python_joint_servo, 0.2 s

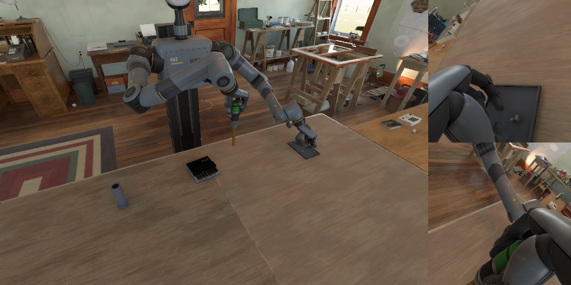R joints 68 27 -40 93 99 -89 -37, 503 80 299, -4 1 -100, -37 93 2, 25, tips 17 19 124, 25 59 125, 6 62 124, -14 43 56. L joints 4 51 -17 94 16 -66 68, 555 481 24, 0 -1 -100, -73 -68 1, 5, tips 17 -31 107, 25 -61 109, 6 -44 75, -13 -40 67. Torso joints 646. Base. Camera 1181 -288 722, -74 30 -60, 38 92 -2
right.servo_j([1.182, 0.475, -0.705, 1.626, 1.720, -1.558, -0.654])
right.gripper.move(0.025)
right.move_thumb(0.017, 0.019, 0.124)
right.move_index(0.025, 0.059, 0.125)
right.move_middle(0.006, 0.062, 0.124)
right.move_ring(-0.014, 0.043, 0.056)
left.servo_j([0.073, 0.892, -0.298, 1.647, 0.285, -1.154, 1.183])
left.gripper.move(0.005)
left.move_thumb(0.017, -0.031, 0.107)
left.move_index(0.025, -0.061, 0.109)
left.move_middle(0.006, -0.044, 0.075)
left.move_ring(-0.013, -0.040, 0.067)
torso.move(0.646)
base.move(0.000, 0.000, 0.000)

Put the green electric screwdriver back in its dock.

right.servo_j([1.180, 0.482, -0.701, 1.634, 1.721, -1.560, -0.650])
right.gripper.move(0.011)
right.move_thumb(0.018, 0.048, 0.116)
right.move_index(0.025, 0.049, 0.122)
right.move_middle(0.006, 0.043, 0.114)
right.move_ring(-0.013, 0.042, 0.056)
left.servo_j([0.071, 0.892, -0.297, 1.649, 0.284, -1.154, 1.184])
left.gripper.move(0.004)
left.move_middle(0.006, -0.044, 0.074)
left.move_ring(-0.013, -0.040, 0.066)
